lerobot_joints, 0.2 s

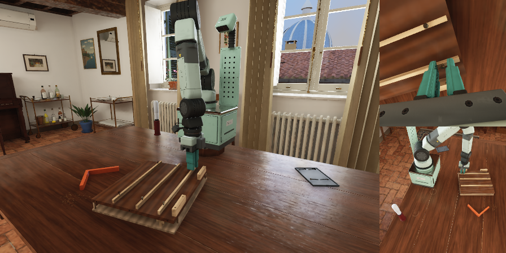R joints -18 46 9 128 -45 9 -26, 327 128 69, 0 0 -100, -100 -8 0, 17. Camera 928 534 406, -80 -55 -24, -57 82 -1
{"j1.pos": -18.0, "j2.pos": 45.9, "j3.pos": 9.0, "j4.pos": 127.8, "j5.pos": -44.7, "j6.pos": 9.2, "j7.pos": -26.2, "grip.pos": 18}

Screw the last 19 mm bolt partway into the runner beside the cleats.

{"j1.pos": -17.4, "j2.pos": 46.0, "j3.pos": 9.4, "j4.pos": 127.8, "j5.pos": -46.3, "j6.pos": 9.3, "j7.pos": -28.2, "grip.pos": 18}
